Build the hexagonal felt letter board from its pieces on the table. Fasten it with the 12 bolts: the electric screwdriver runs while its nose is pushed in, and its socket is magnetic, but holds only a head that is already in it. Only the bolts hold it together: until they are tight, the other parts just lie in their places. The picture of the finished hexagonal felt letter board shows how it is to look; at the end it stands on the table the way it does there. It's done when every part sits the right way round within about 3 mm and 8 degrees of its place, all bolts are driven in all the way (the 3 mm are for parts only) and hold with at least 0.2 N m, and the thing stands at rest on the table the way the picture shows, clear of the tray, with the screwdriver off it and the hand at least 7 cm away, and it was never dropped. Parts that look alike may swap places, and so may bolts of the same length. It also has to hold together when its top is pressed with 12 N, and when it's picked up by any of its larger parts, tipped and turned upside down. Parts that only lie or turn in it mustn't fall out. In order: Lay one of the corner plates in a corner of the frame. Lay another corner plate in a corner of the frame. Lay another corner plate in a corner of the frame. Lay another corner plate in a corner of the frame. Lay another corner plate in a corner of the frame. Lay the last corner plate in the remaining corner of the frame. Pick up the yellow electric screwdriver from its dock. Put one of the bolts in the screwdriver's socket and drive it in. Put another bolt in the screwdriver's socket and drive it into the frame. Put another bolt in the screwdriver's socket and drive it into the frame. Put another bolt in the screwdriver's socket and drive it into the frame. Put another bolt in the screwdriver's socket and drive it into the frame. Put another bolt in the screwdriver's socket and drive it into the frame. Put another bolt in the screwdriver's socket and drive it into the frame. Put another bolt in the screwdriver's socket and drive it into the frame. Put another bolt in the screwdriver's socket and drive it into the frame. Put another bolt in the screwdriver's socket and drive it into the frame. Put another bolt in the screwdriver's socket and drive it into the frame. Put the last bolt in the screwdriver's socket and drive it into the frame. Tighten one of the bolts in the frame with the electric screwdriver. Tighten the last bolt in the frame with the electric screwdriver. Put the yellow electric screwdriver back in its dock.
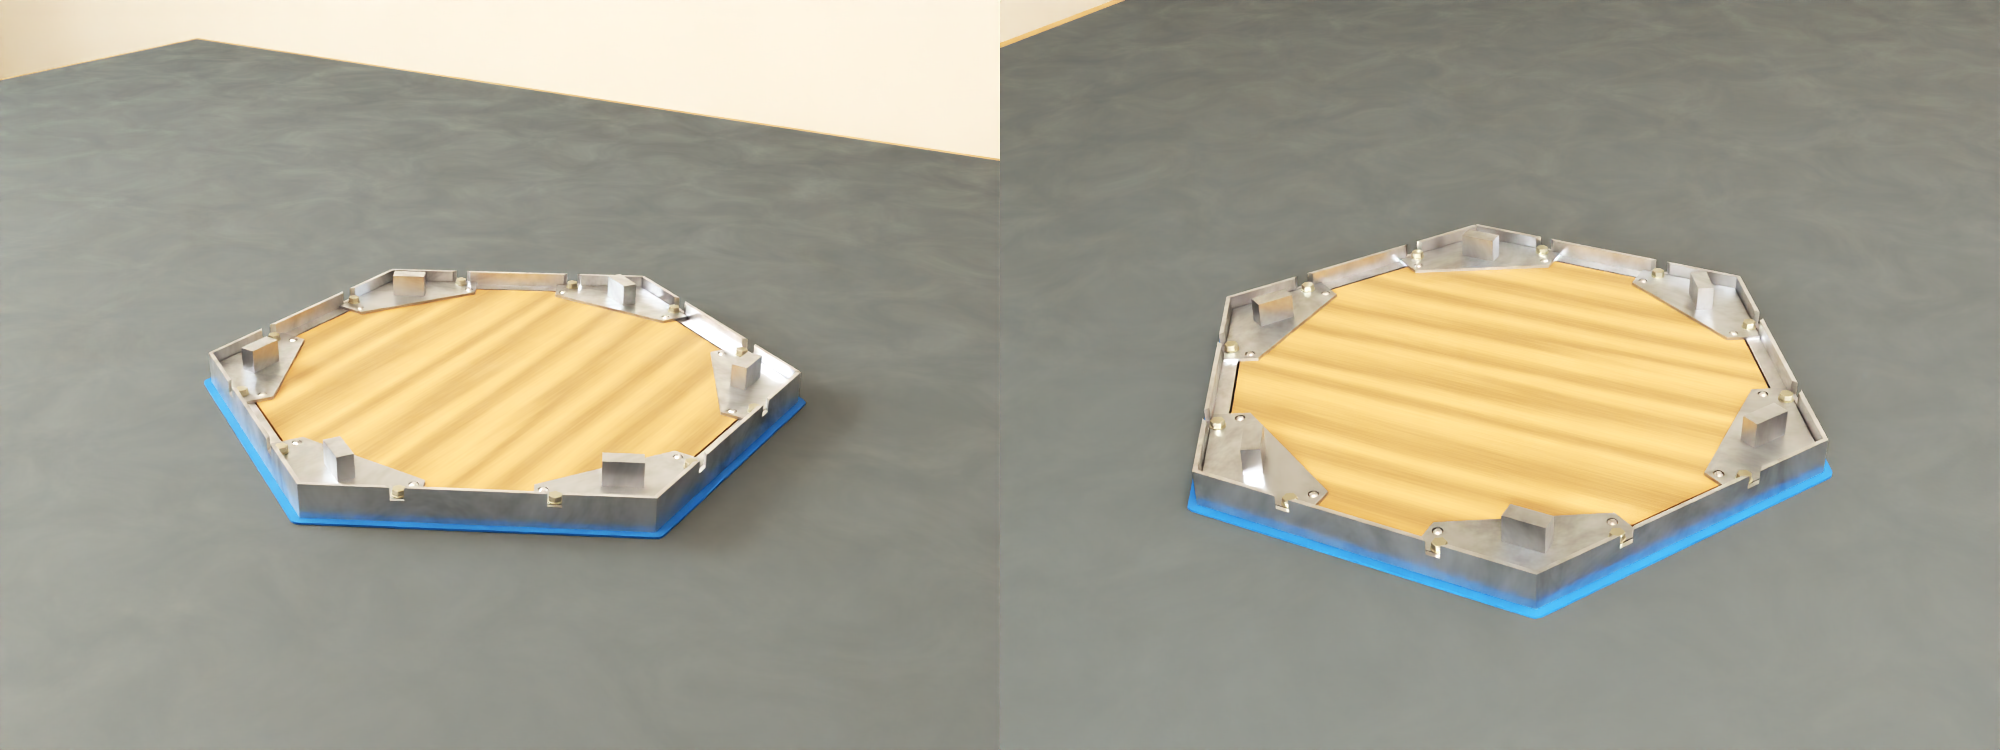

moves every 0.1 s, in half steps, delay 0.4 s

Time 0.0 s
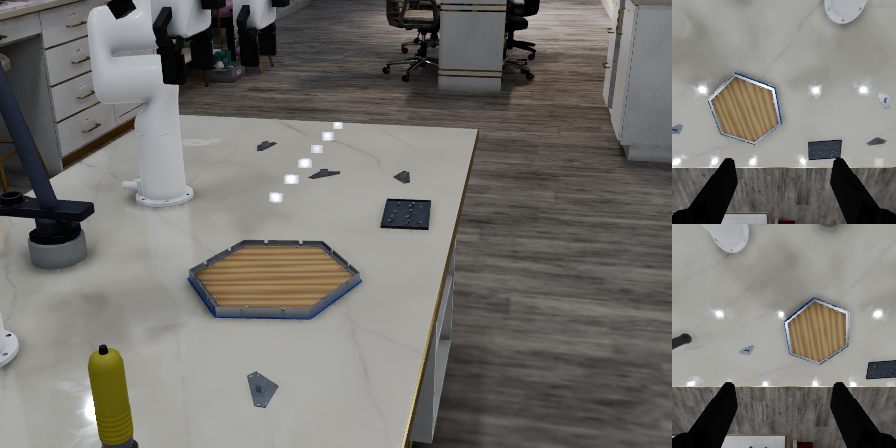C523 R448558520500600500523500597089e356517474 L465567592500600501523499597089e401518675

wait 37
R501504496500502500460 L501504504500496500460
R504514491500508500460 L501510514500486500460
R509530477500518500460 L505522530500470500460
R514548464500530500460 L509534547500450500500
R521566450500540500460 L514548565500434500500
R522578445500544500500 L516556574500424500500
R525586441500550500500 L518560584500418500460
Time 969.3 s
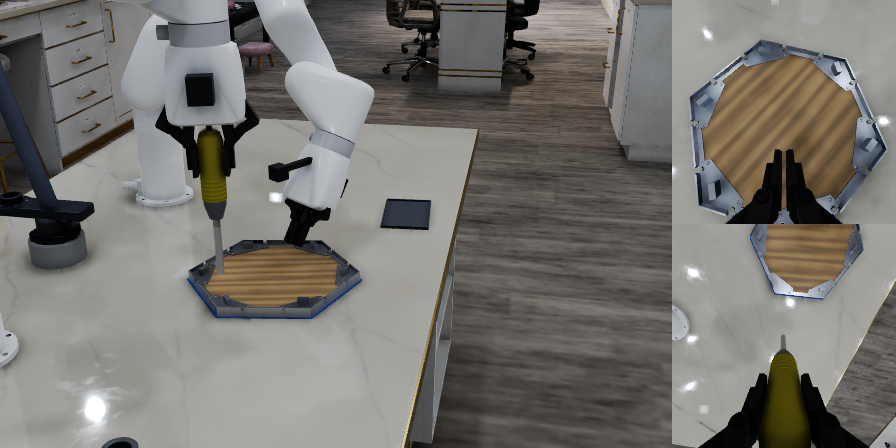C523 R458583495502600498600499505034e358523459 L480638561461585465433500574004e445528648

R487486394 L508446591
R488488392 L504458600
R487492394e480516484 L499476605
R484492391 L497482608
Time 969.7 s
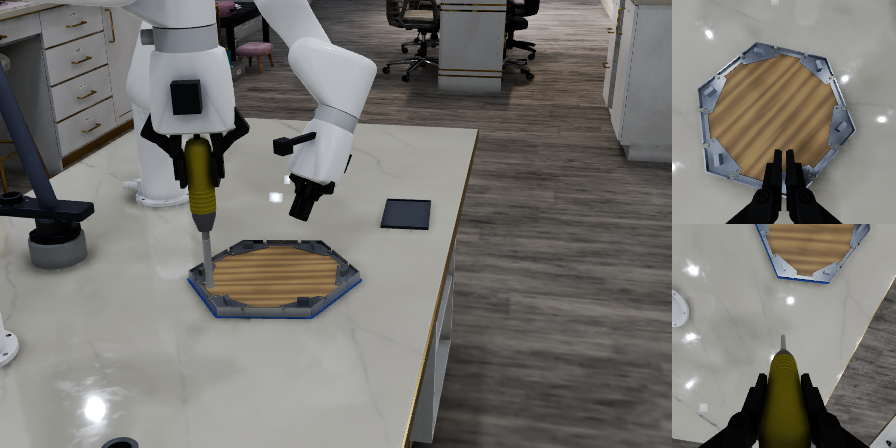C523 R456582482502600499600498505034e353526454 L482629571462586465433500574004e435522651

R482492391 L495490606
R480492394 L498490601
R483492397e493512487 L498492585
R485494397 L503492571
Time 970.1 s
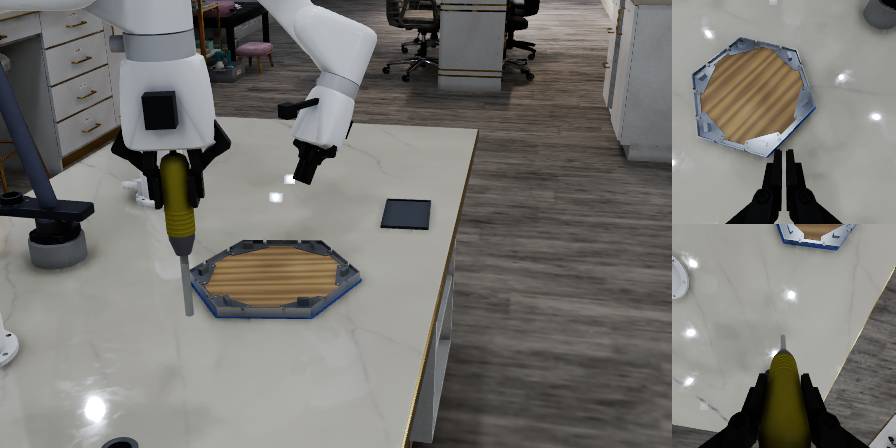C523 R454580459502600499600498505034e347530451 L483620592462586465433501574004e420517651

R483494395 L502494551
R480490400 L502494533
R479494413 L499496515
R485506428e503512485
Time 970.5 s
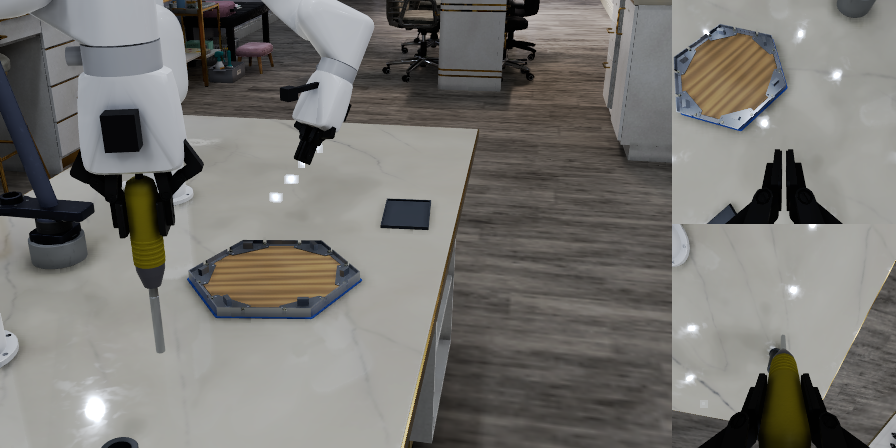C523 R450579436502600499600498505034e344532449 L483617612462585464433501574004e413515650

R492532457
R497556480
R500572500
R499574502
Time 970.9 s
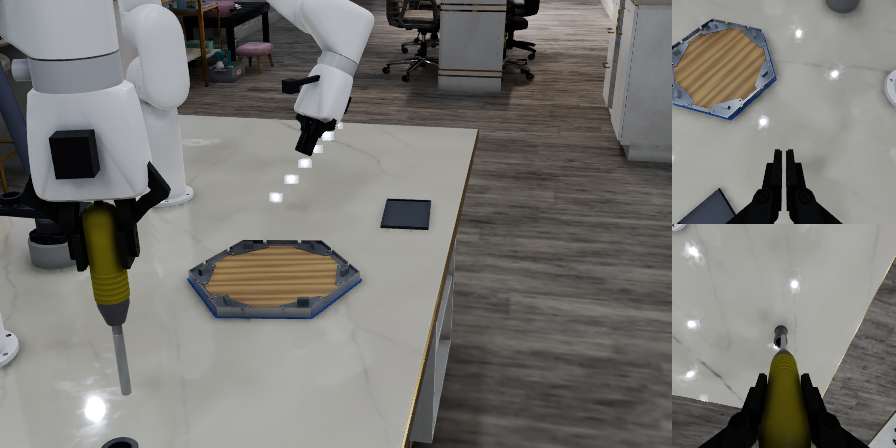C523 R445578413502600499600499505034e345535446 L483616620462585465433500574004e412515650

R500574502
R503570503
R502558501
R500546500e495516487
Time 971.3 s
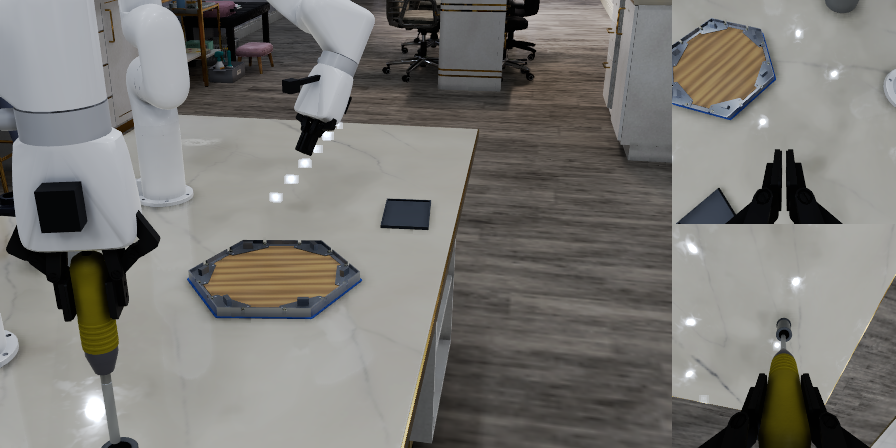C523 R444588409501600499600499505034e344537444 L483616620461585465433500574004e412515650

R501536498
R502534500
R502524501
R500520502
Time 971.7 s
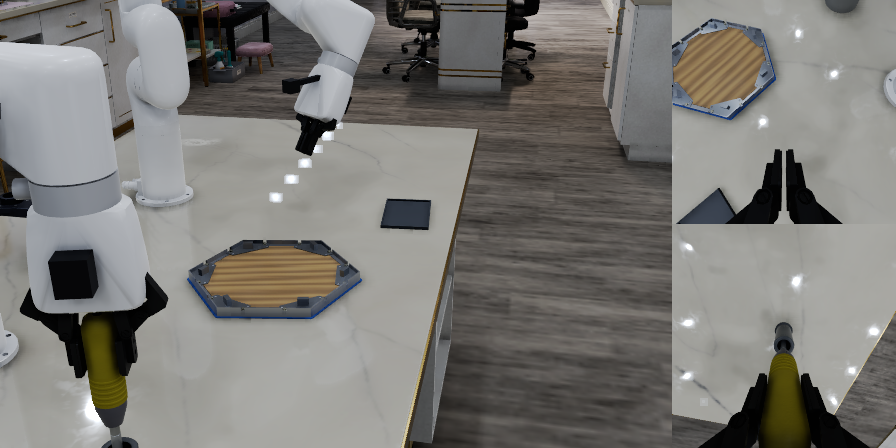C523 R444605409501600499600499505034e342541441 L483616620461585465433500574004e412515650

hold
R500502500
hold
hold
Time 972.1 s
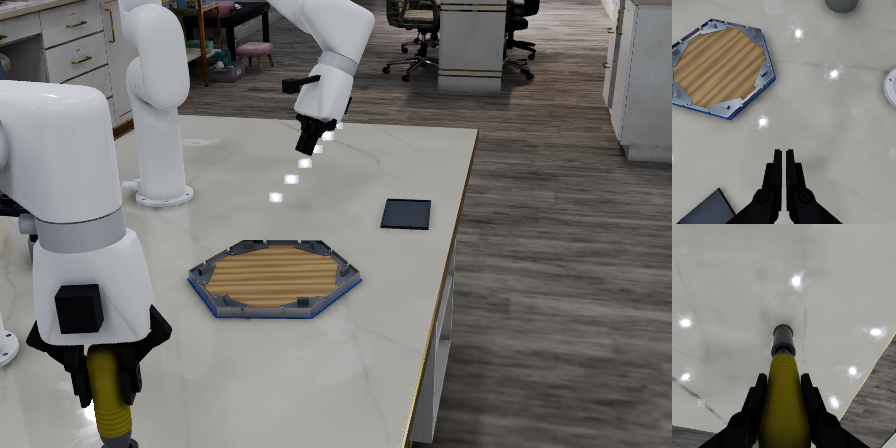C523 R445611409501600499600499505034e342542439 L483616620461585465433500574004e412515650

hold
R500500500500500500536
hold
hold
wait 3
